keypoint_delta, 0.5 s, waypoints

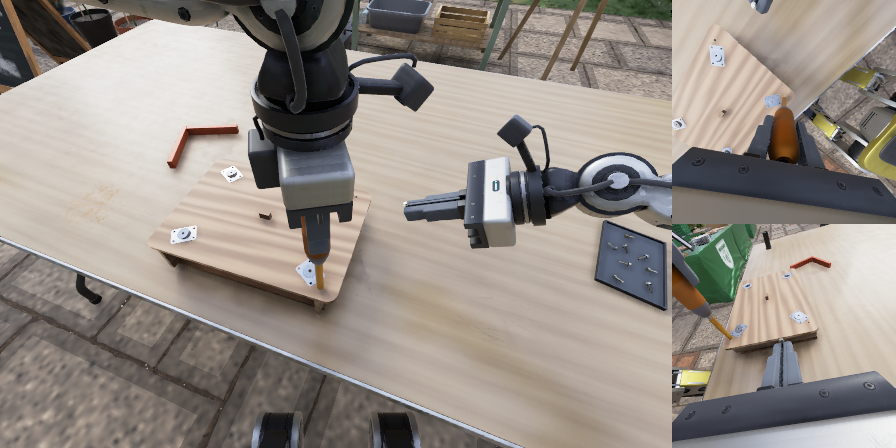R 112 326 280, -83 49 27, 31 0 95, 2. L -21 248 190, -1 100 0, 17 0 -98, 30. Base. Head 0 52. Camera 449, 0 79 62, 100 0 0

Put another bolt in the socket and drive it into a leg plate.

R414550494482448512479448503 L500506501495500529505500470 B500500500 E499500
